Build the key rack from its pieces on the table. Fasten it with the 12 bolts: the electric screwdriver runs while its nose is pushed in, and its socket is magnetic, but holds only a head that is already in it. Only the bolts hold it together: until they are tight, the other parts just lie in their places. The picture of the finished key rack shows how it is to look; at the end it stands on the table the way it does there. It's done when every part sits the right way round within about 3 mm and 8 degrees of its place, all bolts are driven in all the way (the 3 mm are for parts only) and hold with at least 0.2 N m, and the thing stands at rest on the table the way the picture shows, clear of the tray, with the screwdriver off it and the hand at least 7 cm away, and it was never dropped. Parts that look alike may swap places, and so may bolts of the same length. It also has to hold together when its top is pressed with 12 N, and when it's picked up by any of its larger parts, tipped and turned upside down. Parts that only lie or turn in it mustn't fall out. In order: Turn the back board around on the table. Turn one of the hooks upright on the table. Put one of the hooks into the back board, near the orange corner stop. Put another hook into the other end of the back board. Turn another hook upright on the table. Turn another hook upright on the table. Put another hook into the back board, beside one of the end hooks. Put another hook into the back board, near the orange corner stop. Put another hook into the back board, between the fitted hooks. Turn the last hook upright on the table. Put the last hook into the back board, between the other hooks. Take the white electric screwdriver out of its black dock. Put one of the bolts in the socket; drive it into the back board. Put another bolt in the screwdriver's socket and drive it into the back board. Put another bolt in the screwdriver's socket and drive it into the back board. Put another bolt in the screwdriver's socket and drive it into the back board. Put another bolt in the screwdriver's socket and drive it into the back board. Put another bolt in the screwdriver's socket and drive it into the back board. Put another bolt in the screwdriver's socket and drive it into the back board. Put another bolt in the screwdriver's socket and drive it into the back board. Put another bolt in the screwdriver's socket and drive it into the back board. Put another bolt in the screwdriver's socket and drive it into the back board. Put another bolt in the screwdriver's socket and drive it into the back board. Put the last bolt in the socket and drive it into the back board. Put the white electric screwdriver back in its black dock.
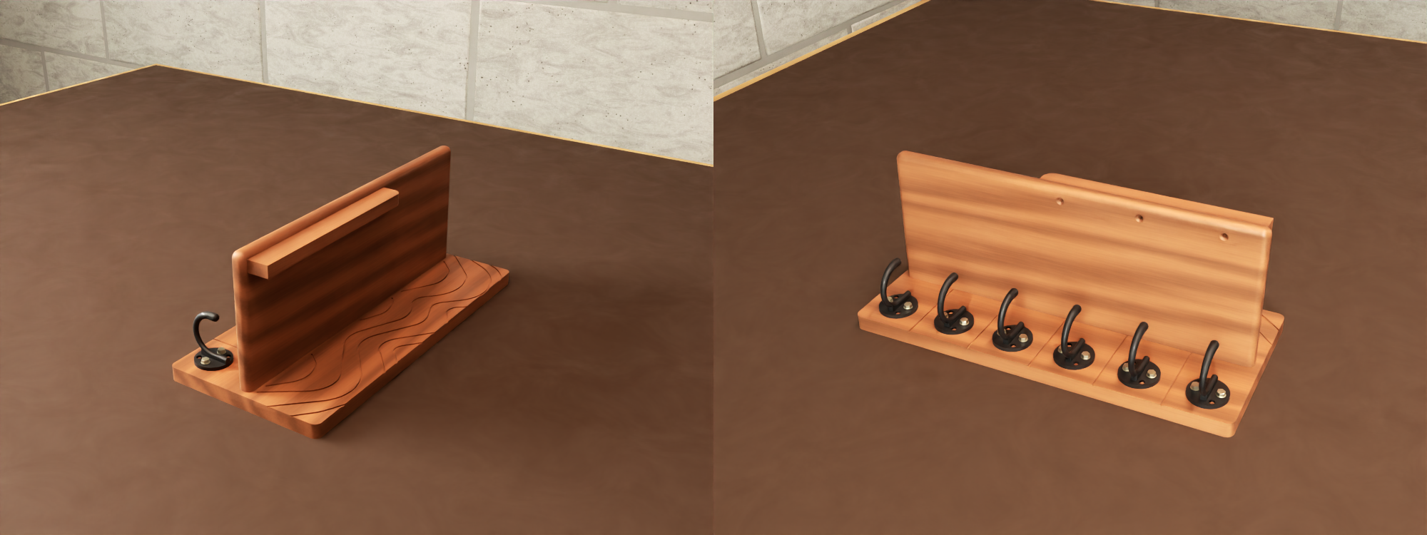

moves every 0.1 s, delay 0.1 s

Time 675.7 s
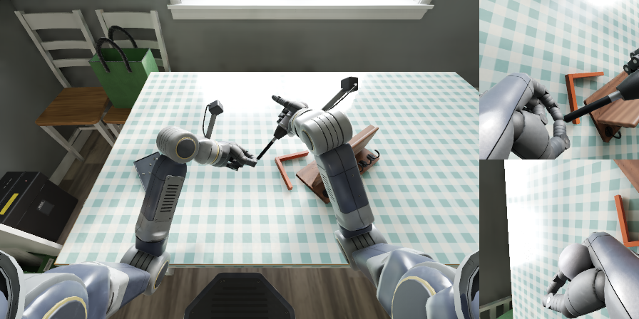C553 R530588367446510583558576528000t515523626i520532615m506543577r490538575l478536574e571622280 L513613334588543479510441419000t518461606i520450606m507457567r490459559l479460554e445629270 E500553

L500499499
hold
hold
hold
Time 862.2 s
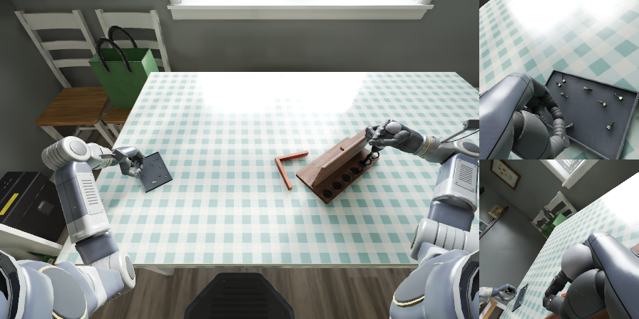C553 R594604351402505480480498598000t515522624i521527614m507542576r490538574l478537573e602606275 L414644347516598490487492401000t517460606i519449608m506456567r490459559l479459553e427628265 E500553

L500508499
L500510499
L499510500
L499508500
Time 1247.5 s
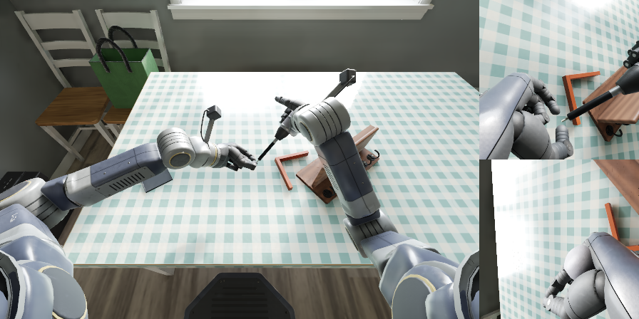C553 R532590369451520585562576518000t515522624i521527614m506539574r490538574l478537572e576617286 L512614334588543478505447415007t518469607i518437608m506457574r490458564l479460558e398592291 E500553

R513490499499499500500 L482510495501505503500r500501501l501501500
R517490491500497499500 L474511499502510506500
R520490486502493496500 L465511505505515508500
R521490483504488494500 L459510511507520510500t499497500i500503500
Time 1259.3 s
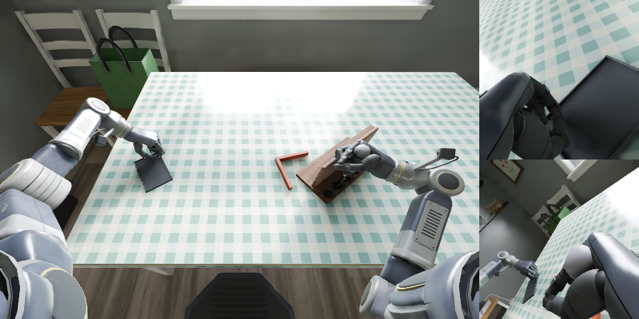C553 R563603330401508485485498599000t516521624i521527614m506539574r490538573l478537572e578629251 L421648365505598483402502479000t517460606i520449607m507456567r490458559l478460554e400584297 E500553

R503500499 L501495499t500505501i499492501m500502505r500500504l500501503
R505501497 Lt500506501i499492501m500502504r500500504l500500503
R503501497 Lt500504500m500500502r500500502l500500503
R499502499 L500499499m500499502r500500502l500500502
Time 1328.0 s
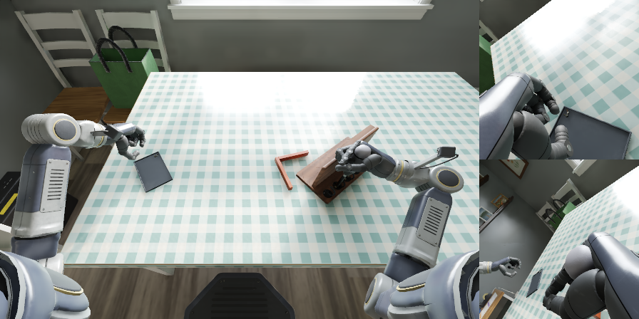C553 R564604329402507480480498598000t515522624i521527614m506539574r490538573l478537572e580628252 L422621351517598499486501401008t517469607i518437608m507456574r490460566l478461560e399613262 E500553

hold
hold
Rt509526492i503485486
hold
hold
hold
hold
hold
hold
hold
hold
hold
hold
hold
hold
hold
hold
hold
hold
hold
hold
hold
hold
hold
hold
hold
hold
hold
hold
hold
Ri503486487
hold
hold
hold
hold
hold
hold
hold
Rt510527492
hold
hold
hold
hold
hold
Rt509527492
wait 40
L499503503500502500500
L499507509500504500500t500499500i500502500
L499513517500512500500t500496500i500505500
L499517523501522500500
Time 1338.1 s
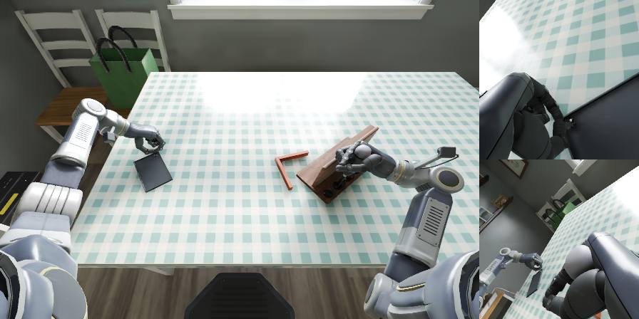C553 R564603329402507480480498598000t516521624i521527614m506539574r490538573l478537572e580628252 L421646371510598486413502450000t517460607i519449608m507456574r490460566l479461560e403596293 E500553

Lm500500497r500500497l500500497
Li500503498m500500497r500500497
Lm500500497l500500498
Lm500500497r500499498l500499498
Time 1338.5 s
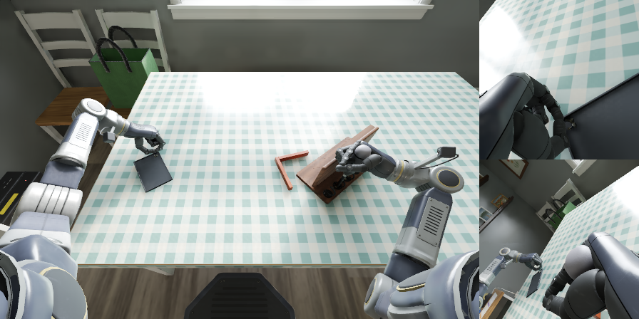C553 R564603329402507480480499598000t516521624i521527614m506539574r490538573l478537572e580628251 L421646371510598486413502450000t518460607i520449608m507456570r490460562l479461556e403596292 E500553

hold
hold
Ri503486488 Lr500499499
hold
Ri503486487
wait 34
L500500499
L500502499
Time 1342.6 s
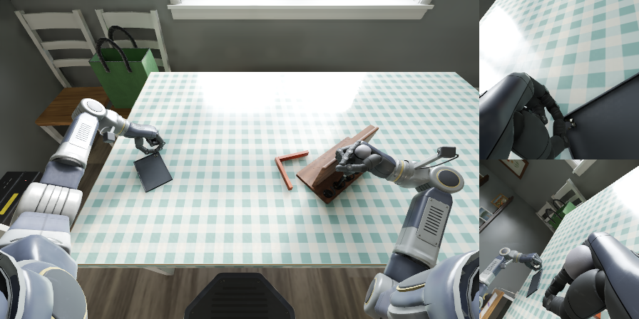C553 R564603329402507480480498598000t516522624i521527614m506539574r490538573l478537572e580628252 L421646371510598486413502450000t518460607i519449608m507456566r490458559l479460554e403596292 E500553

L500503499
L500503499
L501503499
L501502499
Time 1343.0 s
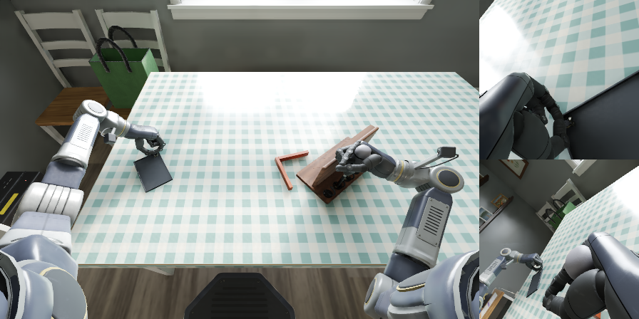C553 R564603329402507480480498598000t516522624i521527614m506539574r490538573l478537572e580628252 L421648371510598486413502450000t518460607i519449608m507456566r490458559l479460554e403596293 E500553

L501501498500501500500
L501500497500503500500
L501500495500505500500
Ri503485487 L501500494500507500500
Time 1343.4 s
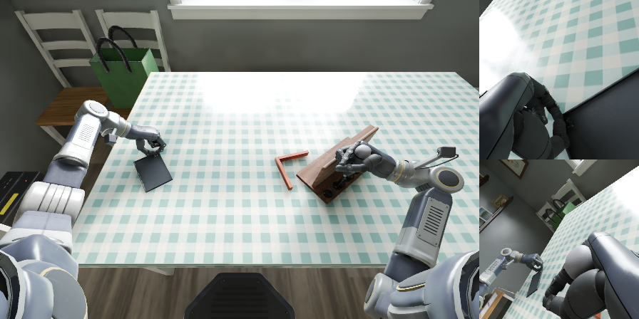C553 R564603329402507480480498598000t516522624i521527614m506539574r490538573l478537572e580628252 L422648370510598486412502452000t518460606i519449608m507456566r490458559l479460554e404596293 E500553

L501499492500509500500
L501499491500509500500
Ri504484486 L501499490500509500500
Rt509526493 L501499490500508500500
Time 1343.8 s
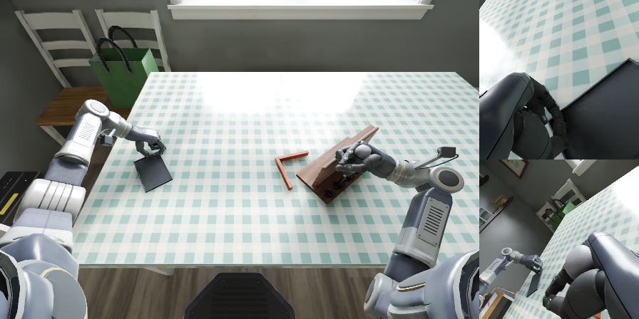C553 R564603329402507480480498598000t516522624i521528615m506539574r490538573l478537572e580628252 L422649367508598484407502464000t518460606i519449608m507456566r490458559l479460554e404595294 E500553

L500499490500506500500
L500499490
L500499490
L500499490e494503492
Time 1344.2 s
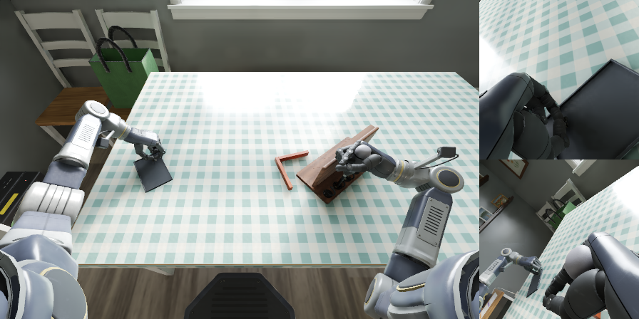C553 R564603329402507480480498598000t516522624i521528615m506539574r490538573l478537572e580628251 L422648363506598484404502471000t518460606i519449608m507456566r490458559l479460554e403596293 E500553

L501499492
hold
hold
hold
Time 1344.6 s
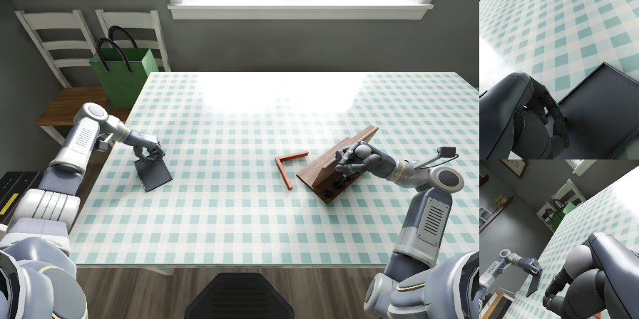C553 R564603329402507480480498598000t516522624i521528615m506539574r490538573l478537572e580628252 L422648361506598484404502471000t518460606i519449608m507456566r490458559l479460554e402598290 E500553

hold
hold
hold
hold
hold
hold
hold
hold
hold
hold
hold
hold
hold
hold
hold
hold
hold
hold
hold
hold
hold
hold
hold
hold
hold
hold
hold
hold
hold
hold
hold
hold
hold
hold
hold
hold
Ri503485486
hold
hold
hold
hold
hold
hold
hold
hold
hold
Rt509527492
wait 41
L501500499t500498499i500501499m500500501r500500501
L502500500t500502499i500497499m500500502r500501503l500500502
L503500501t500505500i499492500m499500504r500501505
Lt500506500i499492500m499500504l501502503
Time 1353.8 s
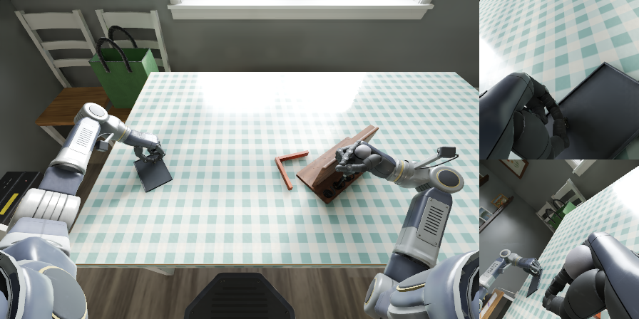C553 R564603329402507480480498598000t516522624i521527614m506539574r490538573l478537572e580628252 L423649361507598484404502471000t517461606i519448607m507456567r490459560l478460554e402597290 E500553

L501499500m500499504r499500503l501502503
L501499499m500500502r500500502
L501499498m500500502r500500502l500500502
Ri503485487 L500499496
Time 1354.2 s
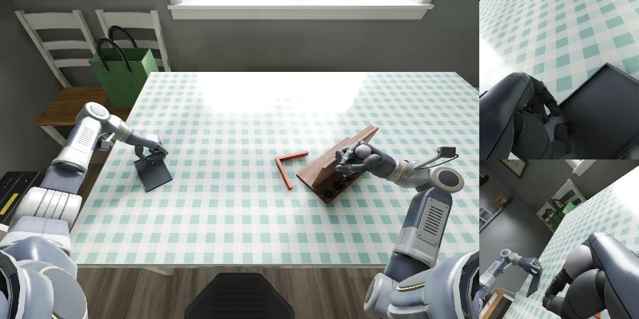C553 R564603329402507480480498598000t516522624i521527614m506539574r490538573l478537572e580628252 L423649362506598484404502471003t517466606i518440608m506456572r490459565l479462558e402597290 E500553

L501499494m500500502
L501500493
Rt509525492i504484485 L501500491
L501500490
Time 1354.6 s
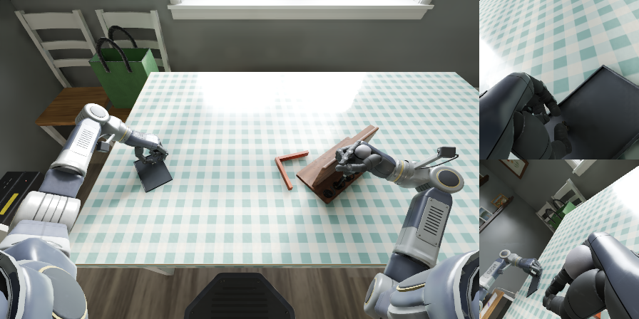C553 R564603329402507480480498598000t516522624i521528615m506539574r490538573l478537572e580628252 L423649360506598484404501471003t517466606i518440608m506456574r490459566l479461559e402599288 E500553

L501499490
Rt508527492i503485486 L501498491
Ri503486487 L501499491
L500500492
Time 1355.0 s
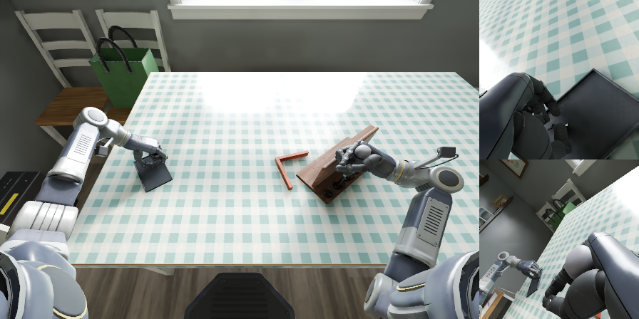C553 R564603329402507480480498598000t516521624i521527614m506539574r490538573l478537572e580628252 L424649357506598484404502471004t517466606i518440608m506456574r490459566l479461559e400601285 E500553

L500498494
L500496497
L498495499
L496496498
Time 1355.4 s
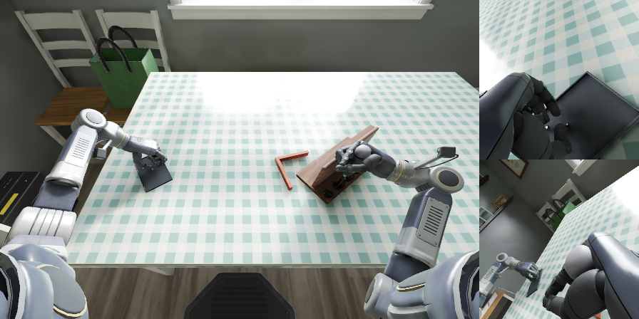C553 R564603329402507480480498598000t515521624i521527614m506539574r490538573l478537572e580628252 L424648354506598484404501471004t517466606i518440608m506456574r490459566l479461559e400603282 E500553

L494498497
L494499497
L495499498
hold
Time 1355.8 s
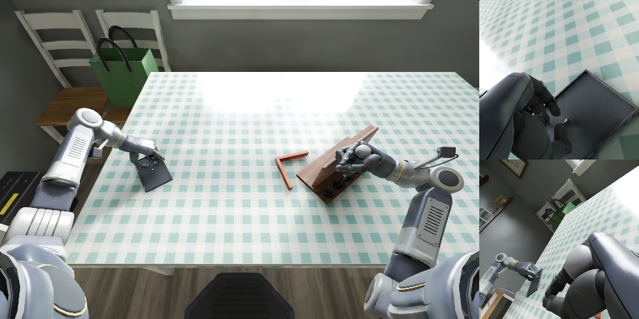C553 R564603329402507480480498598000t515521624i521527614m506539574r490538573l478537572e580628252 L422647353507598484404502471004t517466606i518440608m506456574r490459566l479461559e399602282 E500553

hold
hold
hold
hold
hold
hold
hold
Rt509527493
hold
Rt509527492
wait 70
Rt510527492 L501501499500503500500
L504503499500509500500
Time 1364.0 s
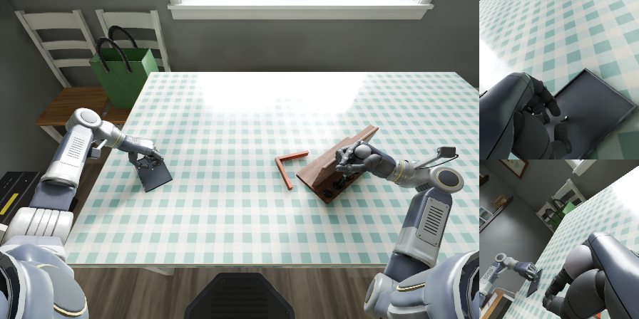C553 R564603329402507480480498598000t515521624i521527614m506539574r490538573l478537572e580628252 L421647353507598484404502471004t517466606i518440608m506456574r490459566l479461559e399602282 E500553

L504504500500510500500
Rt509527492i503486488 L501504500
L500504499
Ri503486487 L500504498
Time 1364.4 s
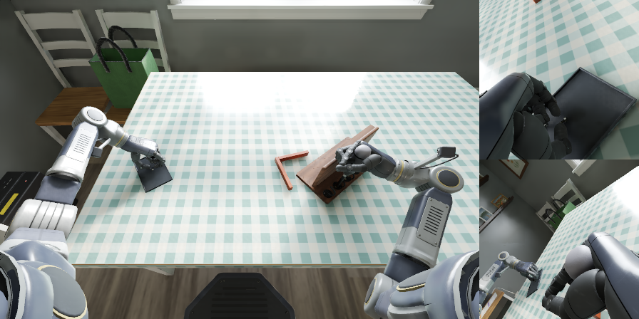C553 R563604329402507480480499598000t516521624i521527614m506539574r490538573l478537572e580628251 L422649354505598483402502481004t517466606i518440608m506456574r490459566l479461559e400600285 E500553

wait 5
Lt501500501
Li500500501
Lt501500502
Lt500500502
hold
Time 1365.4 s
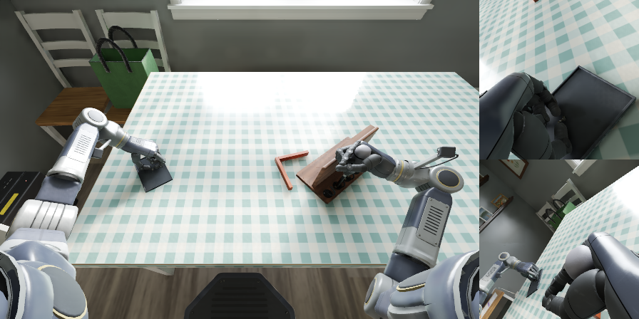C553 R563603329402507480480498598000t516521624i521527614m506539574r490538573l478537572e580628252 L422649354505598483402501481003t518466606i518440608m506456574r490459566l479461559e401601286 E500553

Rt508527492
hold
Lt500501501
hold
Li499499499
hold
hold
hold
Lt500502501i500501500
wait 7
Lt499502502
Lt499500501i500501500
Lt500496501i501505501
L500502499t500496500
Ri503485487 Li500505500
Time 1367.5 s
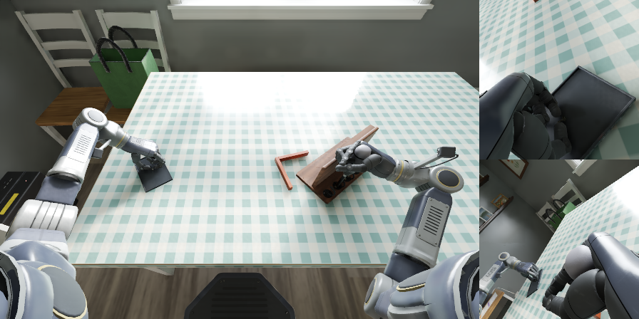C553 R563603329402507480480498598000t516522624i521527614m506539574r490538573l478537572e580628252 L422649354505598483402501481002t517465606i518441608m506456574r490459566l479461559e400601286 E500553

Lt500498500i500505499
Li500504500
Rt509526493i504484486 Lt500498500
Ri504484485 Lt500502500i500500501
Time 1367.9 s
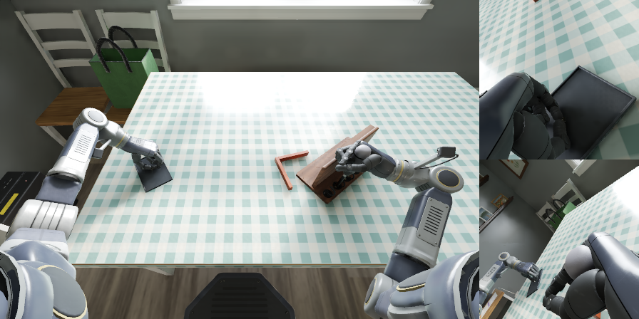C553 R563603329402507480480498598000t516522624i521528615m506539574r490538573l478537572e580628252 L422650354505598483402502481000t518461606i519448608m506456574r490459566l479461559e401601286 E500553

Lt500499499i500502499m500500499r500500499l500499499
Lm500500497r500500497l500499498
Ri503485486 Lt500497499i500503498l501500497
Rt508527492 Li500503499m500500497r500500497l500500497
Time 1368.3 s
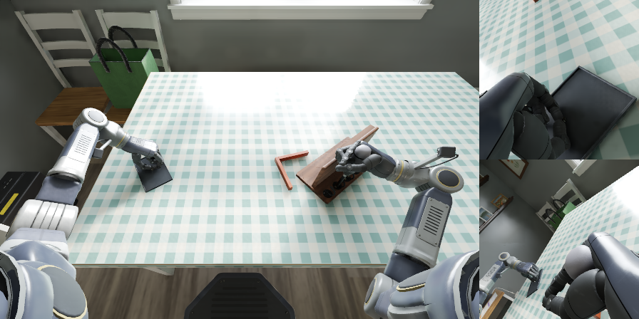C553 R563603329402507480480498598000t516522624i521527614m506539574r490538573l478537572e580628252 L422650354505598483402502481000t518462605i519448607m506456573r490459565l479461558e401601286 E500553

Lm500500497r500500497
L500499498m500500497r500500497l500499498
L500496498m500500497
L500493499m500500497r500499498l500499499
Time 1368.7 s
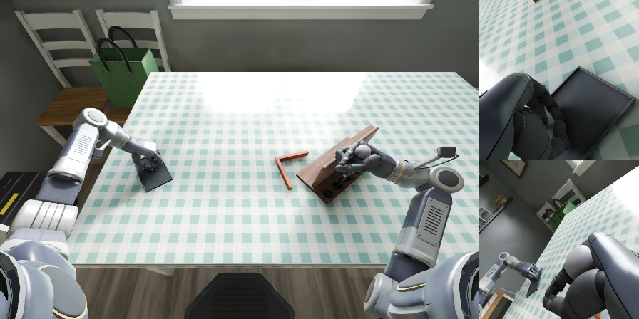C553 R563603329402507480480499598000t515522624i521527614m506539574r490538573l478537572e580628252 L422649353505598483402501481000t518462606i519449608m506456569r490459561l479460555e401601285 E500553

L500490499
L500488499
L500488499
L500492499
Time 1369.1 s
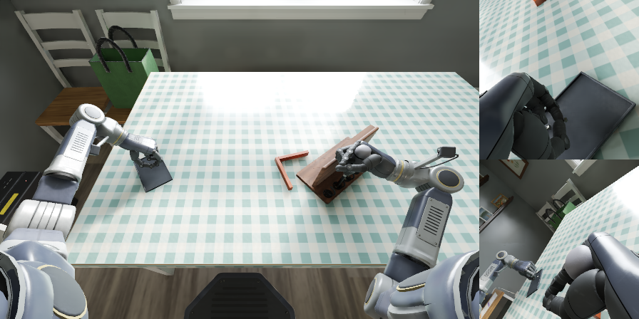C553 R564603329402507480480498598000t515522624i521527614m506539574r490538573l478537572e580628252 L422645353505598483402502481000t518462606i519449608m507456566r490459559l478459554e400600285 E500553

Le497496501
hold
hold
L500499499
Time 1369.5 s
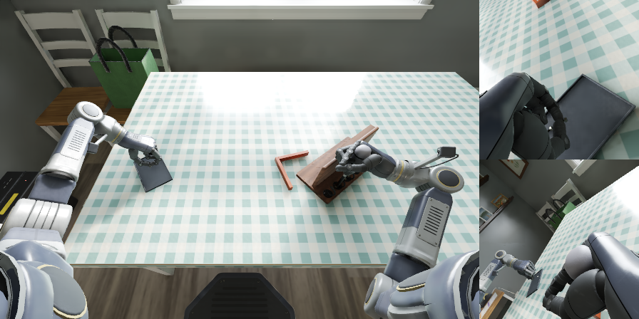C553 R564603329402507480480498598000t515522624i521527614m506539574r490538573l478537572e580628252 L422644353505598483402501481000t518462606i519449608m507456566r490459559l478459554e399599285 E500553

hold
hold
hold
hold
hold
Rt509527492
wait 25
Lt501498499
hold
Ri503486487
hold
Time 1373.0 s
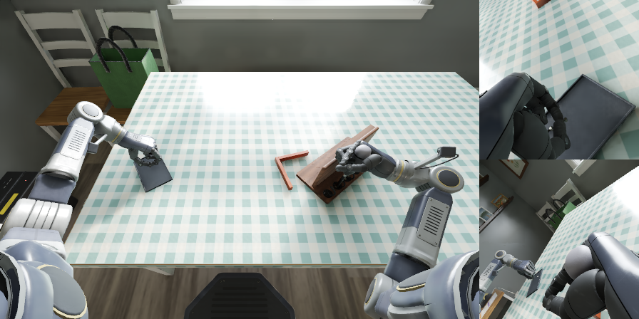C553 R564603329402507480480498598000t516521624i521527614m506539574r490538573l478537572e580628252 L422644353505598483402502481000t518462606i519449608m507456566r490459559l478459554e399599285 E500553

hold
hold
hold
Lt500498499
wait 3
R500496499 L500498499
R499488498 L501493499
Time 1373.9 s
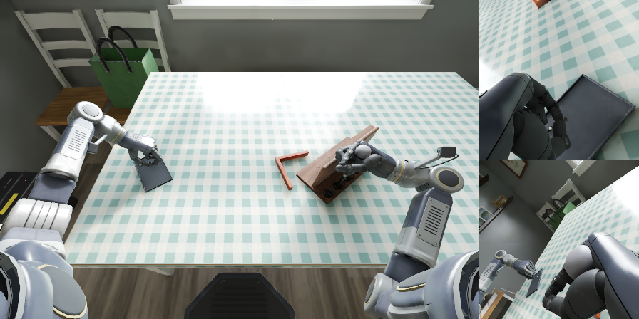C553 R564603329402507480480498598000t516522624i521527614m506539574r490538573l478537572e580628252 L422644353505598483402502481000t518462606i519449608m507456566r490459559l478459554e399599285 E500553

R499480496 L505488498499497501500
R500475495 L513486495495491503500
R498472498497503500500 L522486492492485504500
R490470505492508501500 L530485490490481505500
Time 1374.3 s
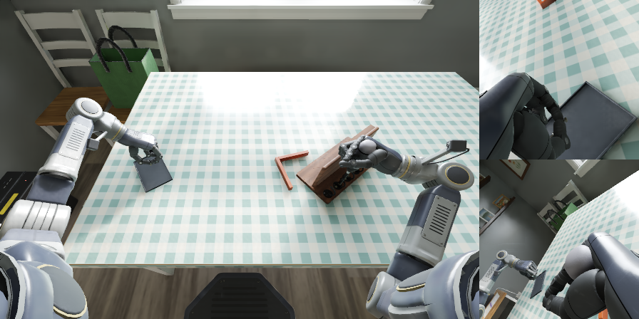C553 R563596328402507480480499598000t516522624i521527614m506539574r490538573l478537572e582627252 L425640353504598480403499475000t518462606i519449608m507456566r490459559l478459554e398599284 E500553

R482471515486514502500 L534486489488478505500
R476474528482518503500 L535488490486477503500
R473478536480520505500 L535490491486477502500e505503502
R473481539479521507500 L535491492486478501500
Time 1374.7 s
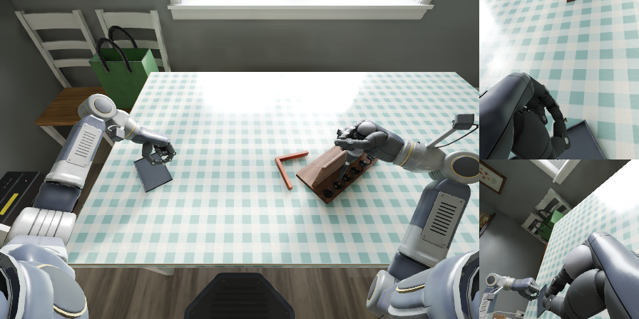C553 R558585334400502494494514599000t516522624i521527614m506539574r490538573l478537572e582627254 L437634349505594467414487451000t518462606i519449608m507456566r490459559l478459554e400603282 E500553

R475484537480522509500 L535490490486477500500
R478487533482522510500e506495515 L536490489486477499500
R481491529483521511500 L537490489486477498500
R482495525484520512500 L537491489486477496500
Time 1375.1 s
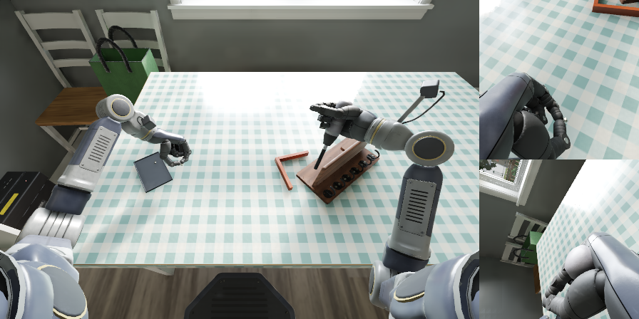C553 R546577353405492529522547586000t516522624i521527614m506539574r490538573l478537572e584625259 L455630343520584450437471427000t518462606i519449608m507456566r490459559l478459554e403606283 E500553

R481499521486519512500 L537492489486477495500
R480502518487518512500 L538492489487477494500e511511496
R479504515489515511500 L538492488488478493500
R478507512493510508500 L538492488488478492500
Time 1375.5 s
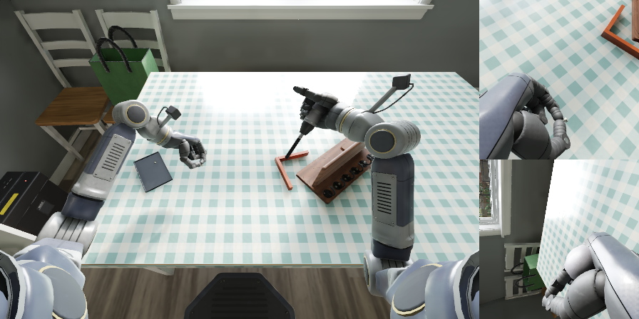C553 R539576363417485553531566568000t516522624i521527614m506539574r490538573l478537572e581624266 L470626339540573444459460418000t518462606i519449608m507456566r490459559l478459554e408611281 E500553

R480509507496506504500 L538492488488477491500
R485511499 L539492489489477490500
R491509495499501500500 L541491490491477490500
R496504495 L542490491492478489500e518515488
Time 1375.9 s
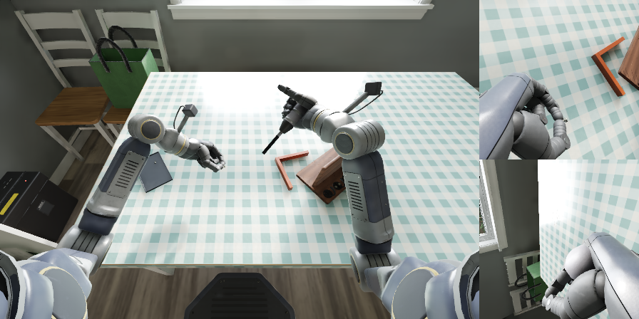C553 R530580368426482565532575558000t516522624i521527614m506539574r490538573l478537572e576625268 L491622334570554453485447417000t518462606i519449608m507456566r490459559l478459554e416618276 E500553

R499501497498500500500 L540489493493480490500
R500500499 L534489497495484492500
L526489501497490494500
L516490503
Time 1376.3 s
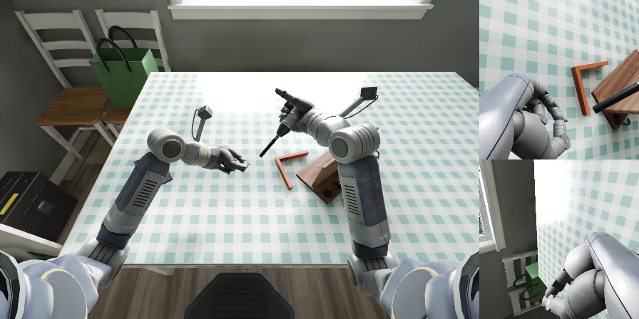C553 R529582367427482566532576557000t516522624i521527614m506539574r490538573l478537572e575626267 L508617332587539471501440420000t518462606i519449608m507456566r490459559l478459554e423623273 E500553

L507492503
L502495502500499500500
hold
hold
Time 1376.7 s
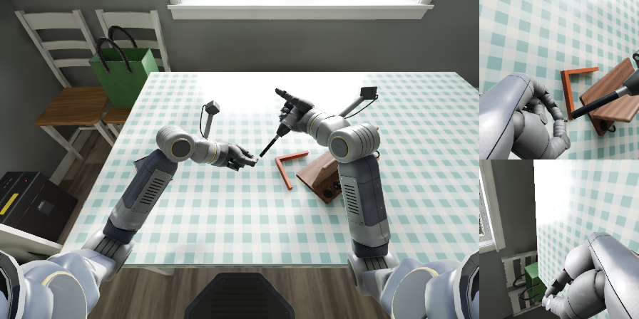C553 R529582367427482566532576557000t516522624i521527614m506539574r490538573l478537572e575626267 L513613334589537474502439421000t518462606i519449608m507456566r490459559l478459554e424622277 E500553

hold
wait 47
R499499498500499500500
R497499496501498501500
R495499494502497502500
